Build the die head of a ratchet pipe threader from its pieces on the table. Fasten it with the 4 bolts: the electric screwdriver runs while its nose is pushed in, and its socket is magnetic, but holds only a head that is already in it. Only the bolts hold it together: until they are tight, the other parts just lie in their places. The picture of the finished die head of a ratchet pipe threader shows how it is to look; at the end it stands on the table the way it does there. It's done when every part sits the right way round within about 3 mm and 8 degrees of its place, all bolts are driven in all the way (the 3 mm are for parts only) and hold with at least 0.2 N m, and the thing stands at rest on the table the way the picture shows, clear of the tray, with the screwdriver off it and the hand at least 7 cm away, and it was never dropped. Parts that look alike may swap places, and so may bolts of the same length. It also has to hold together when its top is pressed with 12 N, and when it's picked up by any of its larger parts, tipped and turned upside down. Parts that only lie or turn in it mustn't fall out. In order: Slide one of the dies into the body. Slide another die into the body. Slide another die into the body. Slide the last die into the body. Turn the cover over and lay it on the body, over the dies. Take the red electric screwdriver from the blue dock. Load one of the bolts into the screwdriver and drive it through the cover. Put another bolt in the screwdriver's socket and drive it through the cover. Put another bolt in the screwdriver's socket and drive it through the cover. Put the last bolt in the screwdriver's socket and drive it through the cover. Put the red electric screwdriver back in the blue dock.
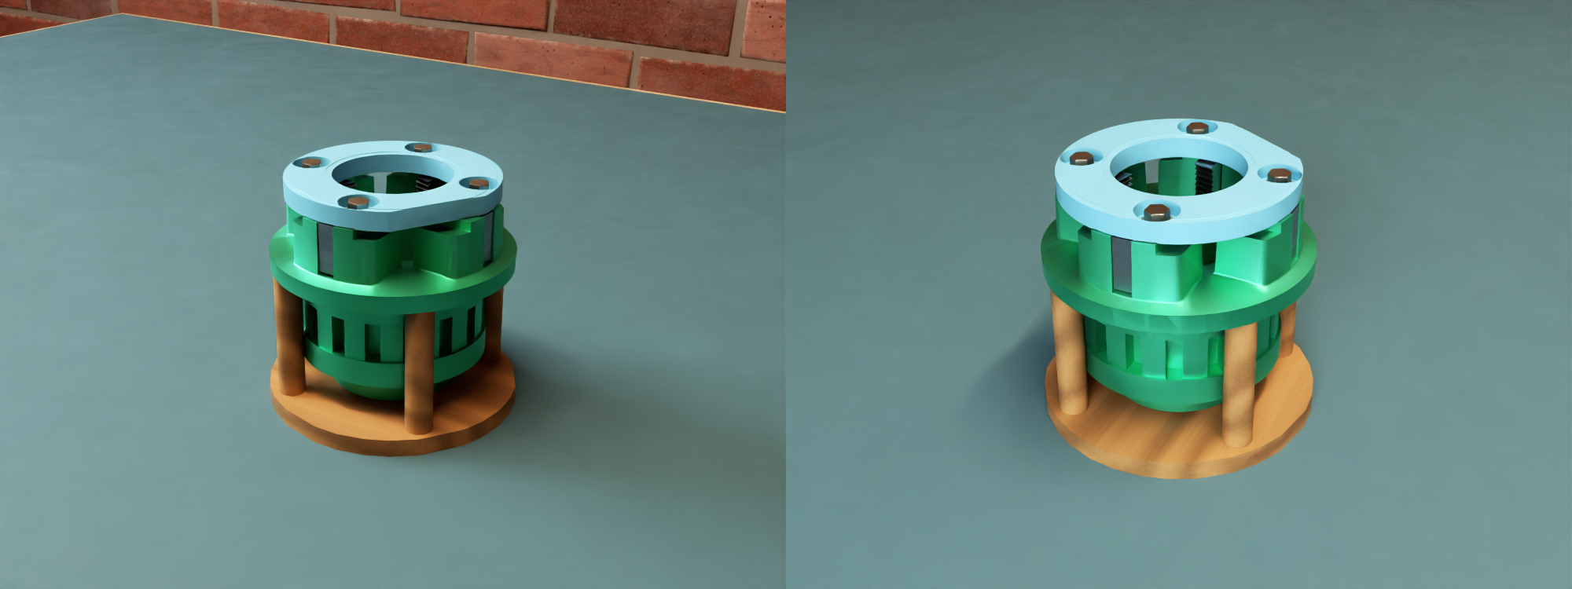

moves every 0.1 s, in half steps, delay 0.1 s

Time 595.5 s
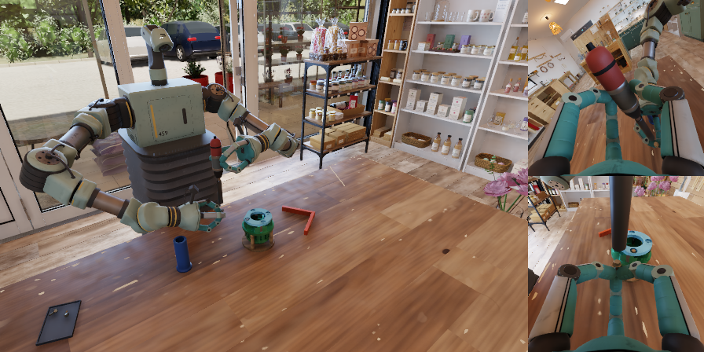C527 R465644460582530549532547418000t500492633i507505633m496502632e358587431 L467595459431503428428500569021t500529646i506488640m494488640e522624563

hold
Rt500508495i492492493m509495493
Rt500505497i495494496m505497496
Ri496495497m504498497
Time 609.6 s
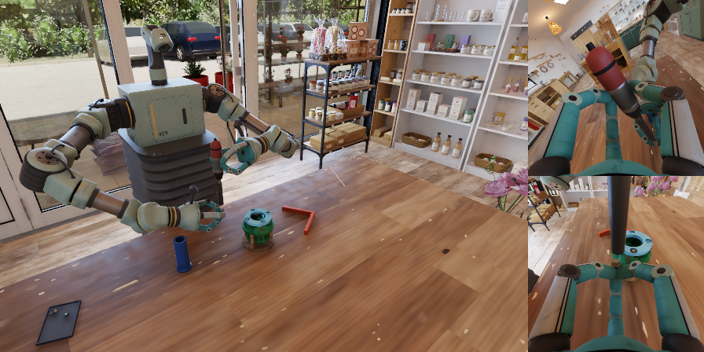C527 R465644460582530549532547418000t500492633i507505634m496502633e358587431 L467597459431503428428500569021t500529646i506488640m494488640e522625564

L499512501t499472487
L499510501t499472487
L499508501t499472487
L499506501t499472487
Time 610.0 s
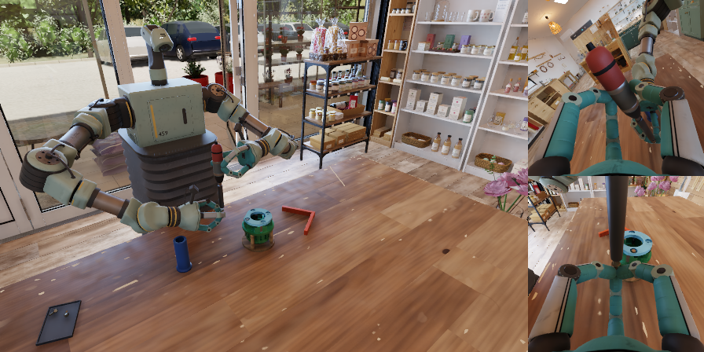C527 R465644460582530549532547418000t500492633i507505634m496502633e358587431 L468600460431503428428500569021t500529646i506488640m494488640e521627565

L499506501t499472487
L497506503t499472487
L499504504t499472487
L499504504i489515490m511515490
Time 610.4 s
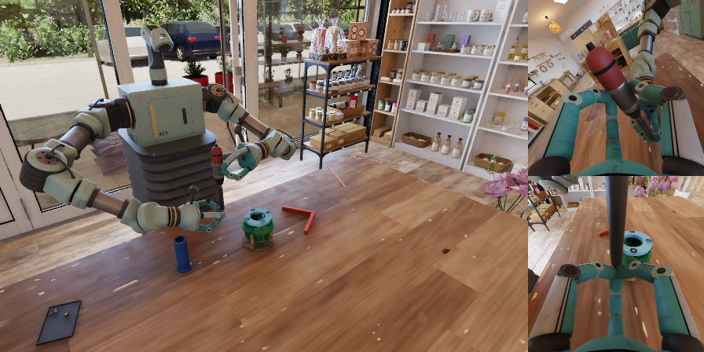C527 R465644460582530549532547418000t500492633i507505634m495502633e358587431 L468602460431503428428500569021t500529646i506488640m494488640e521628565

L500506503
L499508501
Ri494495495 L499506501
Rt500506496m506496495 L497508503
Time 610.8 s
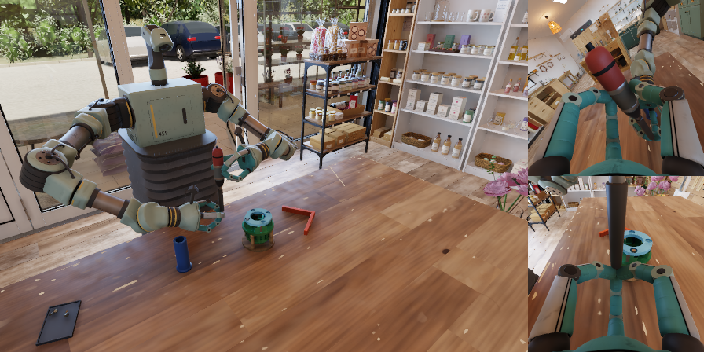C527 R465645460582531549532547418000t500492633i507505634m496503633e358588431 L468603460431503428428500569021t500529646i506488640m494488640e520629566

Ri493494493m507496494
Rt500507495i492493493m508495493
Rm509494493 L497500503
Ri491492492m510494492 L497494503
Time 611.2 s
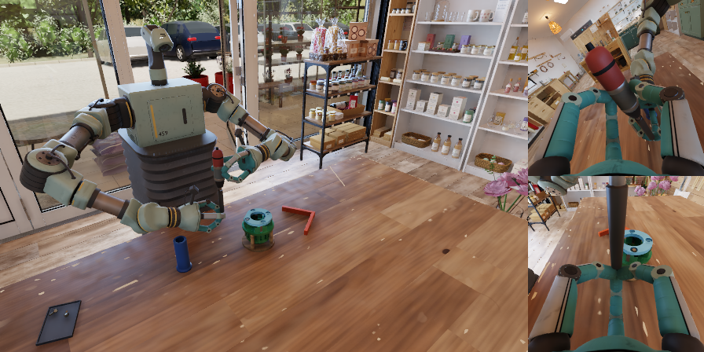C527 R465645460582531549532547418000t500492633i506506634m495503633e358588431 L468604460431503428428500569021t500529646i506488640m494488640e520629566

Rt500508494i491492491 L497490503
Ri490491490m511493490 L497488503
Rt500509493i489491490m512493490 L499488504
Ri488491489 L499488504
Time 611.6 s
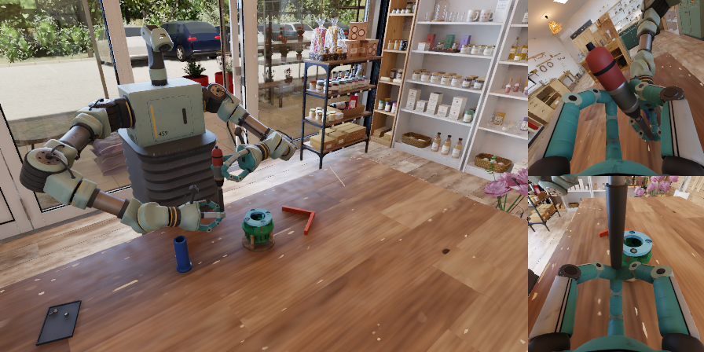C527 R465644460582530549532547418000t500492634i506505634m495503633e358588431 L467603460431503428428500569021t500529646i506488640m494488640e520628566

R497498503t500510492i488490488m512493489
Ri487490488m513492489
hold
Rm512493489
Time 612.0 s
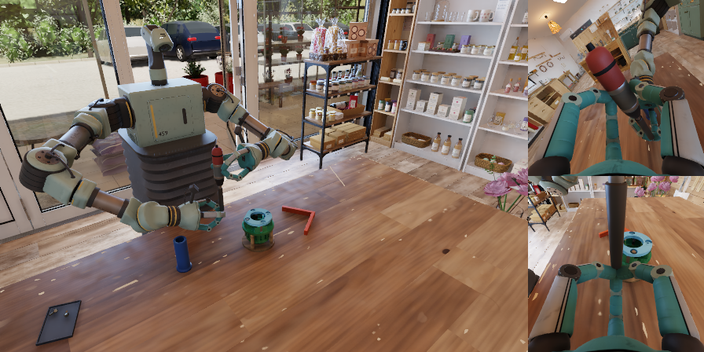C527 R465644461582530549532547418000t500492633i507505634m496502633e358587431 L468602460431504428428500569021t500529646i506488640m494488640e521628566

hold
hold
hold
Lm512515489
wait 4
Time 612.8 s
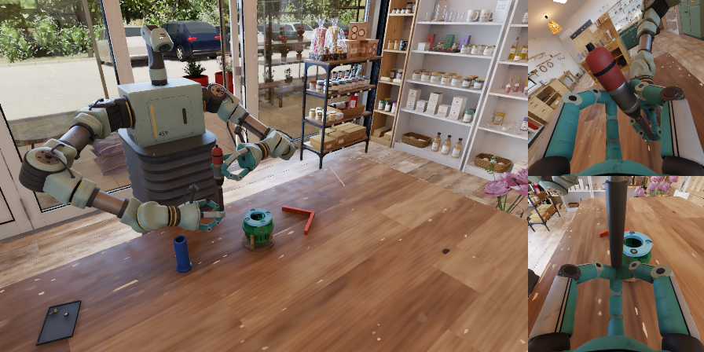C527 R465644461582530549532547418000t500492633i507505634m496502633e358587431 L468602460431503428428500569021t500529646i506488640m494488640e521628566

hold
hold
hold
hold
hold
hold
hold
hold
hold
hold
Li490515490
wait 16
Ri488490488
hold
hold
hold
hold
hold
hold
hold
hold
hold
hold
hold
hold
Rt500507495i492494493m508495493
Rt500501499i498499499m501499499
Rt500499500i501501500m499501500
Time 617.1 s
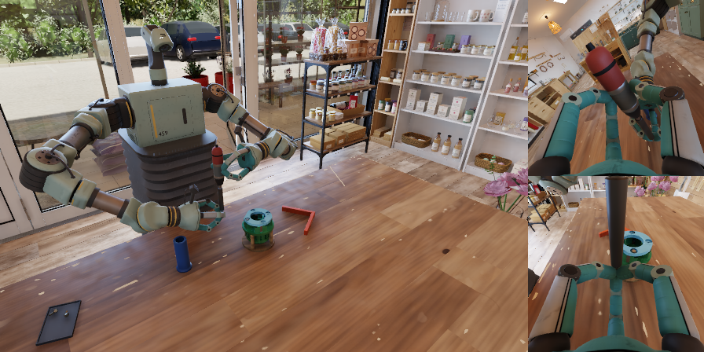C527 R465644461582530549532547418000t500492634i507505634m496502633e358587431 L468602460431503428428500569021t500529646i506488640m494488640e521628566

Rt500497500i502501500m498501500
Rt500496500i504502500m497502500
Rt500498500i503501500m496502500
Rt500500499i501500499
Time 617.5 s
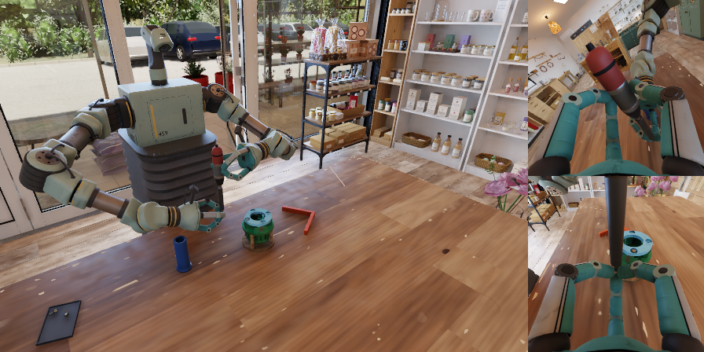C527 R465644461582530549532547418004t500488634i509506634m494504633e358587431 L468602460431503428428500569021t500529646i506488640m494488640e521628566

Rm497501500
Rt500497499i503501499m495502499
hold
R499498501m497502500
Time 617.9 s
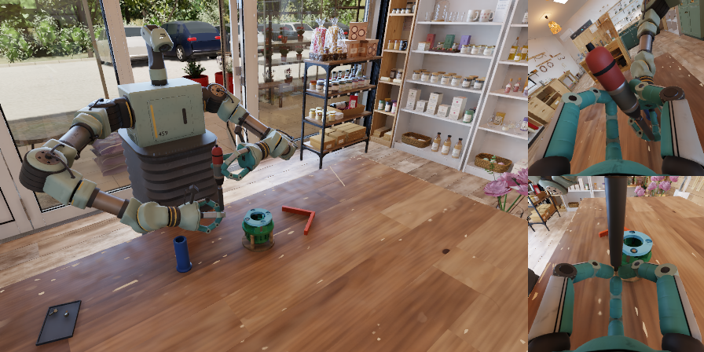C527 R465644461582530549532547418009t500487633i511507633m489506632e358587431 L468602460431503428428500569021t500529646i506488640m494488640e521628566

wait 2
L500494503
L500488503
L500480503
L500472503
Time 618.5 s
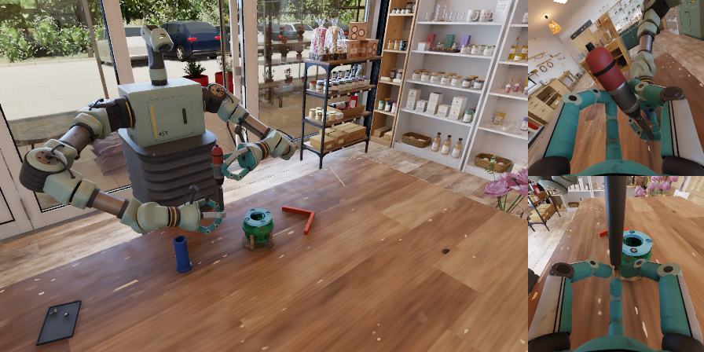C527 R465644460582530549532547418013t500485633i513507633m487507633e358587431 L468602460431503428428500569021t500529646i506488640m494488640e521628566

R496496501 L503466503500498500500
R490494499 L507466504
R483492495 L520472508500494500500
R477490489 L533486512500492500500
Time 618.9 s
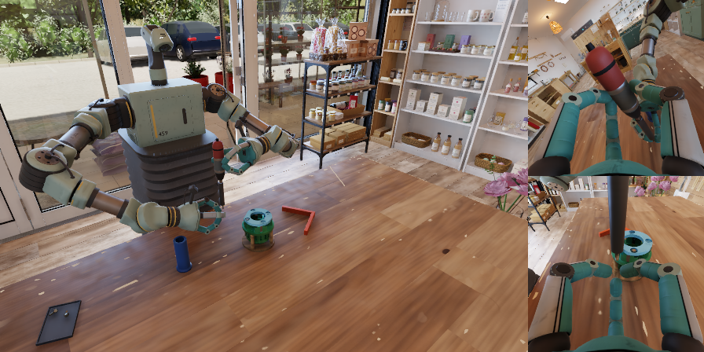C527 R465644460582530549532547418013t500485633i513507633m487507633e357587431 L469597460431503427427500569021t500529646i506488640m494488640e522625565

R474488486 L548498516500490500500i490515491
R476488488 L558508520499488501500
R481490490 L565512522499486501500
R487494496 L567514523499486501500
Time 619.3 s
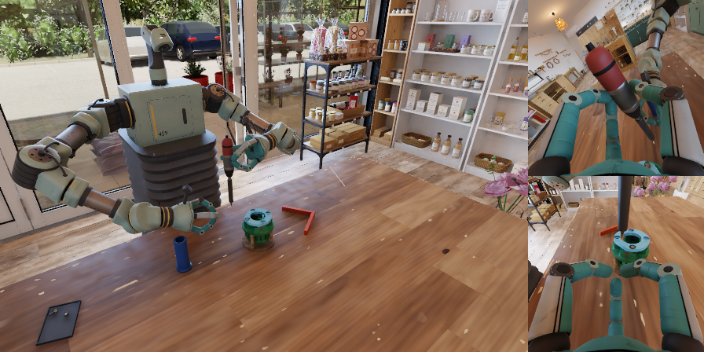C527 R460643458582530549532547418013t500485633i513507633m487507633e354585431 L477596462436503424424500564021t500529646i506488640m494488640e524624570

L568514522500486500500
L567512520500486500500
L565512519500484500500
L562512519499486501500
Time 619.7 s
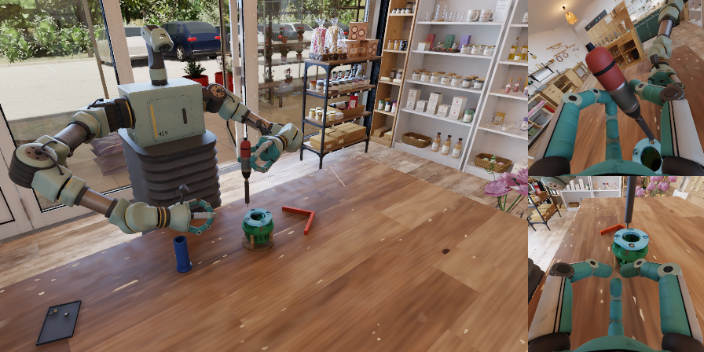C527 R459642457582530549532547418013t500485633i513507633m487507633e352584431 L490599466443503418418500557021t500529646i506488640m494488640e525625579

L560514519500486500500
L551516516500488500500
R499498501 L537516514500492500500
L523516508500494500500
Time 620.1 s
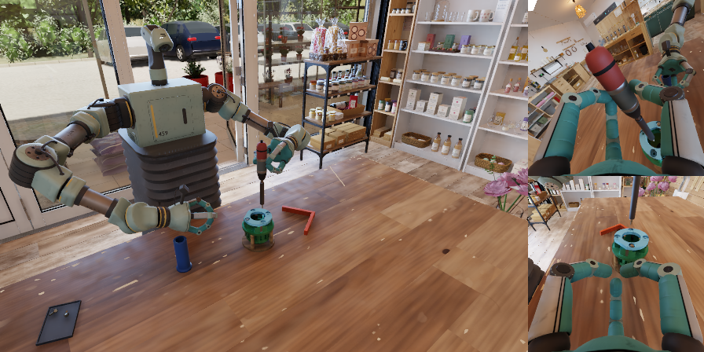C527 R459642457582530549532547418013t500485633i513507633m487507633e352584431 L501602469450503413413500550021t500529646i506488640m494488640e525625586

L511510506
L503506503
hold
hold
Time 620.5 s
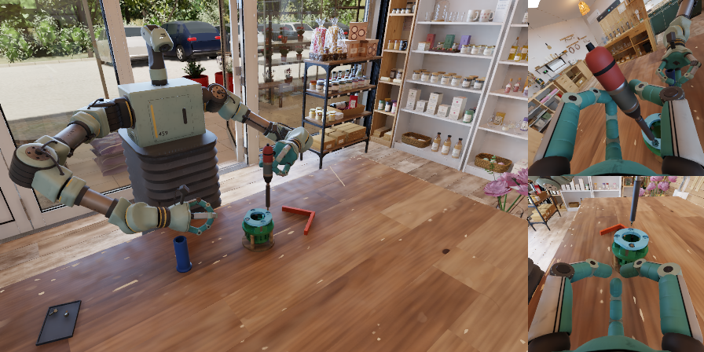C527 R459642457582530549532547418013t500485633i513507633m487507633e352584431 L505605470452503412412500548021t500529646i506488640m494488640e524626588

L499496501
hold
hold
hold
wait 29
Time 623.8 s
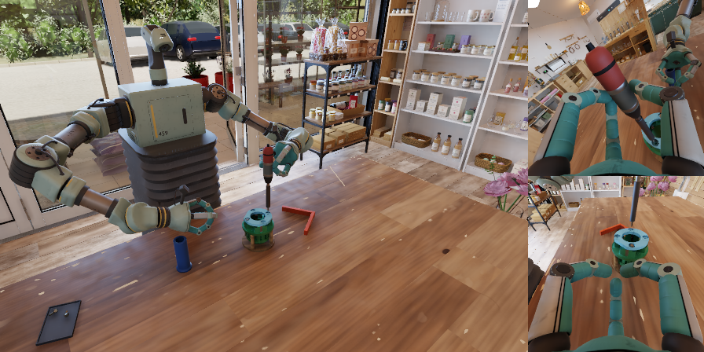C527 R459642457582530549532547418013t500485633i513507633m487507633e352584431 L505606470452503412412500548021t500529646i506488640m494488640e524627588

hold
hold
hold
hold
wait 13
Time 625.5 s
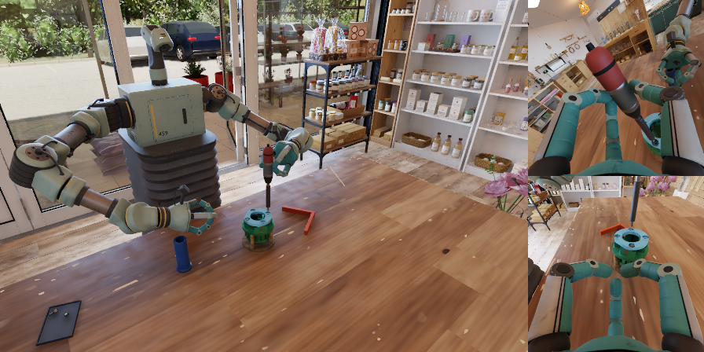C527 R459642457582530549532547418013t500485633i513507633m487507633e352584431 L505606470452503412412500548021t500529646i506488640m494488640e524627588

hold
hold
hold
hold
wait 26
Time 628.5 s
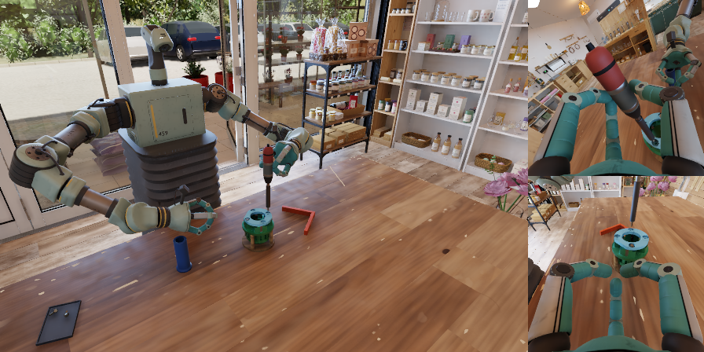C527 R459642457582530549532547418013t500485633i513507633m487507633e352584431 L505606470452503412412500548021t500529646i506488640m494488640e524627588

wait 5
L497500503
L497502503
L497506503
L499510504
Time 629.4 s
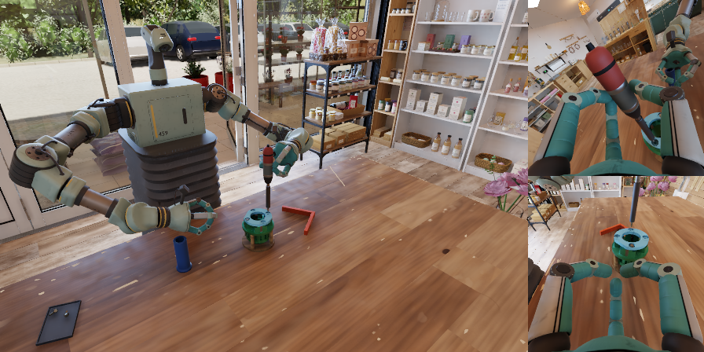C527 R459642457582530549532547418013t500485633i513507633m487507633e352584431 L505606470452503412412500548021t500529646i506488640m494488640e524627588

L497514506
L497514506
L497508503
L499504501
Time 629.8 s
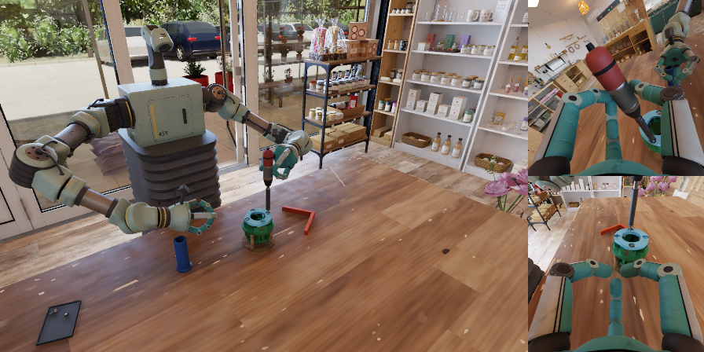C527 R459642457582530549532547418013t500485633i513507633m487507633e352584431 L505609471452503412412500548021t500529646i506488640m494488640e523628589

hold
Li489515490m511515490
L499502501
hold
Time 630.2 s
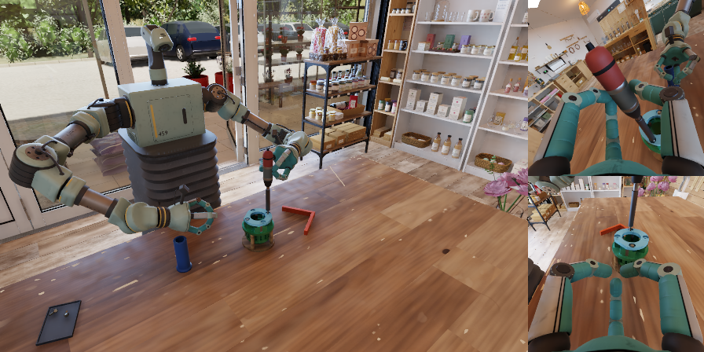C527 R459642457582530549532547418013t500485633i513507633m487507633e352584431 L505609471452502412412500548021t500529646i506488640m494488640e523629589

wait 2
L496500501
L497496500
L497492500
L499486501
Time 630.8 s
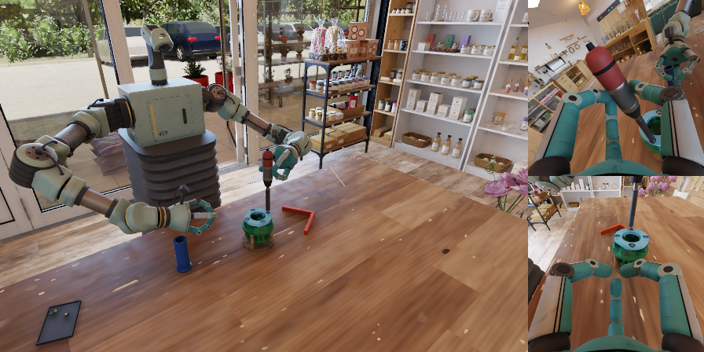C527 R459642457582530549532547418013t500485633i513507633m487507633e352584431 L505609470452503412412500548021t500529646i506488640m494488640e523629589

L499482501
L497482503
L497486503
hold
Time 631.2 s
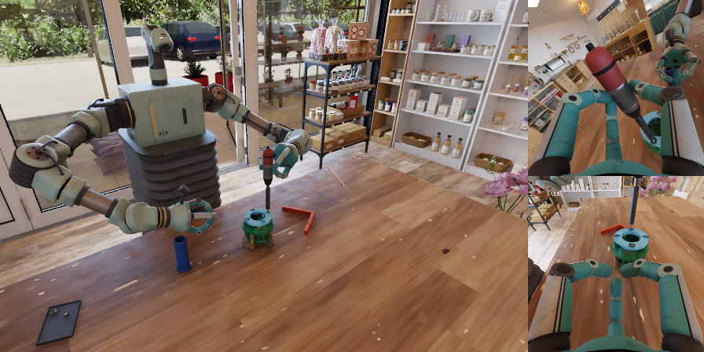C527 R459642457582530549532547418013t500485633i513507633m487507633e352584431 L505607470452503412412500548021t500529646i506488640m494488640e523628589

hold
hold
hold
hold
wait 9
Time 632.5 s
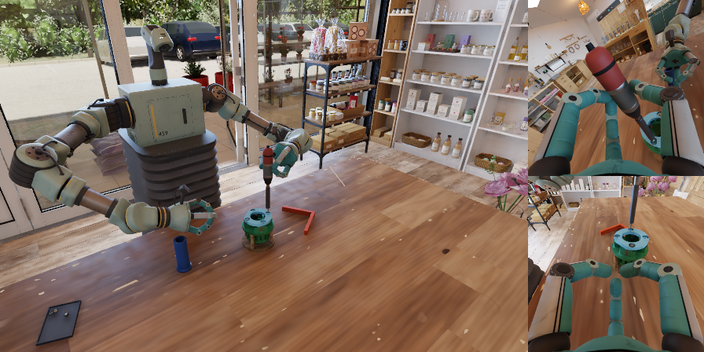C527 R459642457582530549532547418013t500485633i513507633m487507633e352584431 L505607470452503412412500548021t500529646i506488640m494488640e524627589

hold
hold
hold
hold
hold
hold
hold
hold
Lm512515489
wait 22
Li490515490
hold
hold
hold
hold
hold
hold
hold
hold
hold
hold
hold
hold
hold
hold
hold
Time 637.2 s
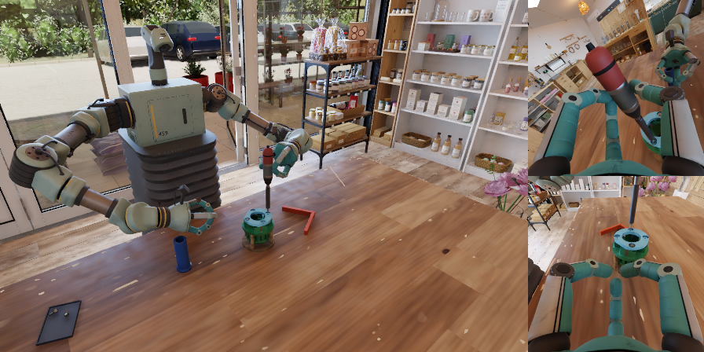C527 R459642457582530549532547418013t500485633i513507633m487507633e352584431 L505607470452503412412500548021t500529646i506488640m494488640e524627589

hold
hold
hold
hold
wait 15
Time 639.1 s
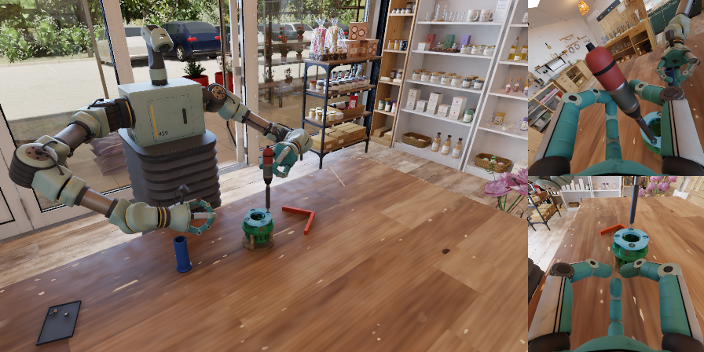C527 R459642457582530549532547418013t500485633i513507633m487507633e352584431 L505607470452503412412500548021t500529646i506488640m494488640e524627589

hold
L497498500
L497500500
L499504501
L499506501
L499508501
L499506501
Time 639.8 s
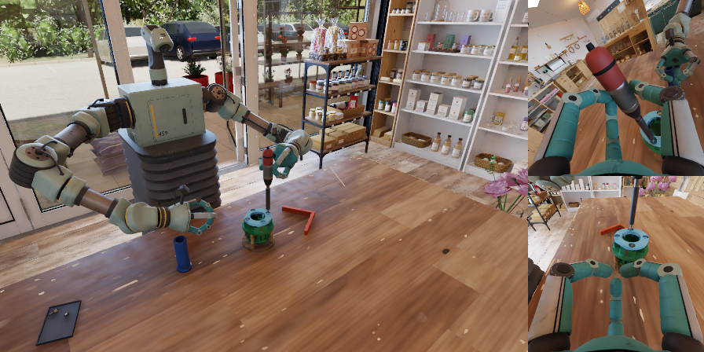C527 R459642457582530549532547418013t500485633i513507633m487507633e352584431 L505608470452503412412500548021t500529646i506488640m494488640e523628589

L499506501
hold
L499500501
hold
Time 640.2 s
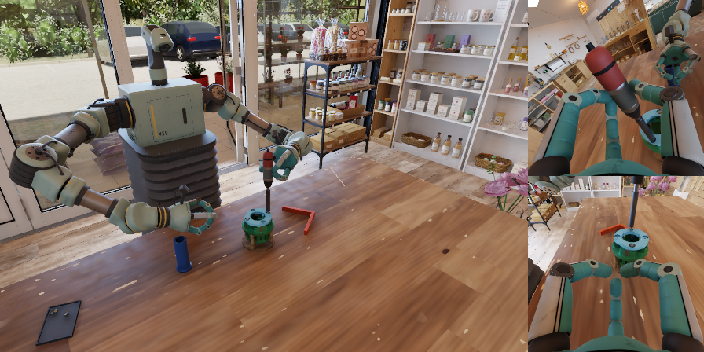C527 R459642457582530549532547418013t500485633i513507633m487507633e352584431 L505610470452503412412500548021t500529646i506488640m494488640e523629589

hold
hold
hold
hold
hold
hold
hold
hold
hold
hold
hold
hold
hold
Li490515491
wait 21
R496496501494498497500 L497498503
R491492497487496496500
R484486493474490492500 L497500503
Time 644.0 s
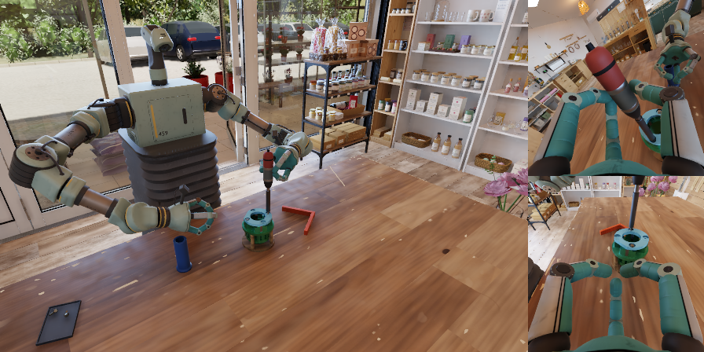C527 R459642457581531549533546417013t500485633i513507633m487507633e352584431 L505610470452503412412500548021t500529646i506488640m494488640e522629589

R476480485460484489500 L499500501
R469476481447478485500 L499504501
R462474476438474481500 L499504501
R459476474433470480500 L499504501
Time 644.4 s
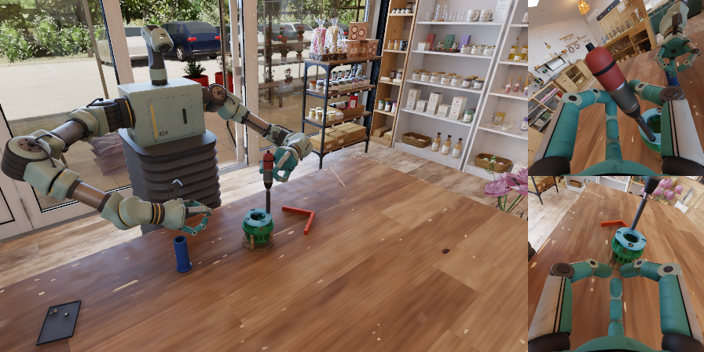C527 R454639454579537549544521413013t500485633i513507633m487507633e349579431 L505611470452503412412500548021t500529646i506488640m494488640e522629589

R457482472432468481500 L499502501
R459488474432464481500 L499504501i489515490m511515490
R459494476433462482500 L499504501
R459498476433460482500 L499506501
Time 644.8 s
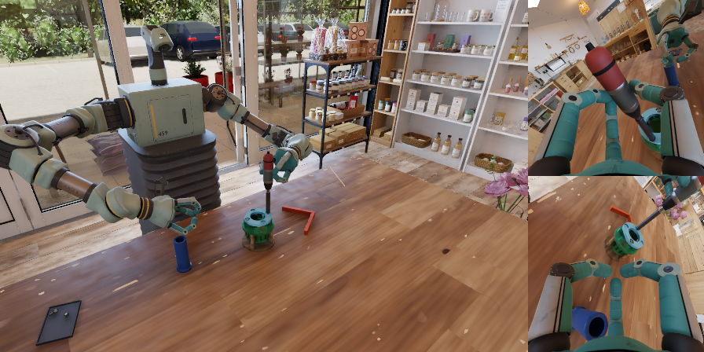C527 R447637448575548546561477424013t500485633i513507633m487507633e344572432 L505612470452502412412500548021t500529646i506488640m494488640e522630589

R459500474436458482500
R457502472436456482500 L499506501
R457502472438454484500e476498505
R459502474439454485500 L499506501
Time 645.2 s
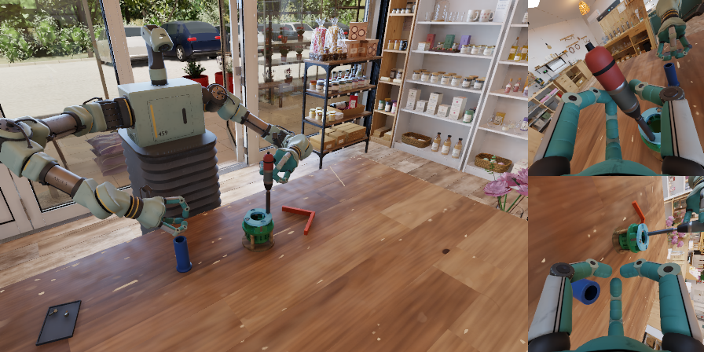C527 R439638443569558543573445459013t500485633i513507633m487507633e340568433 L505612470452502412412500548021t500529646i506488640m494488640e521630589

R457502472442452485500 L497506503
R459504474442450485500
R459504474443448487500
R460504475443446487500 L499506501
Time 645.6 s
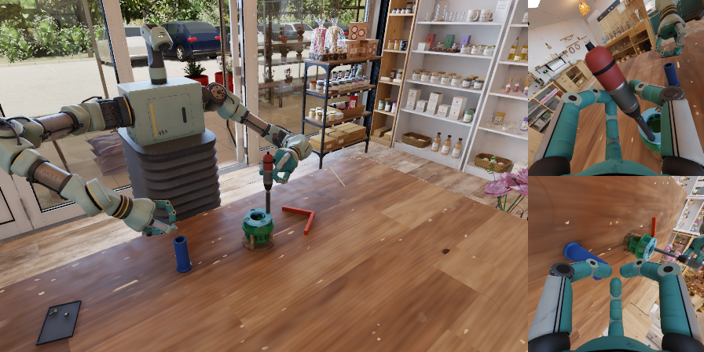C527 R431639438562568540572431506013t500485633i513507633m487507633e335568434 L505612470452502412412500548021t500529646i506488640m495488640e521630589

R459504474445444488500 L499508501
R459502474448440488500
R460502475449440489500e486512503
R460502475450438491500 L497508503
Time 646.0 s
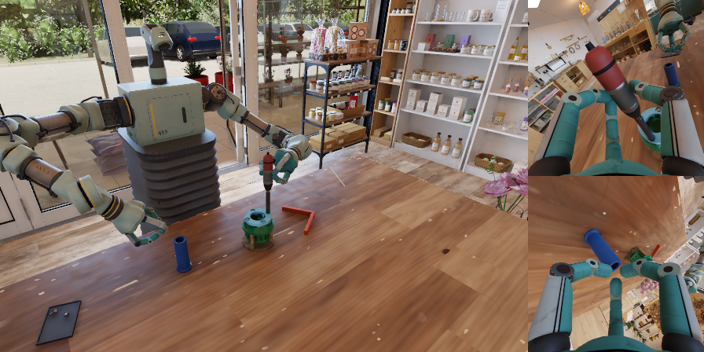C527 R423640433554576536555436553013t500485633i513507633m487507633e332567435 L505613470452502412412500548021t500529646i506488640m495488640e521630589

R459502474450438491500
R459500474453434491500
R459500474455432492500 L500508503
R459502474457432492500
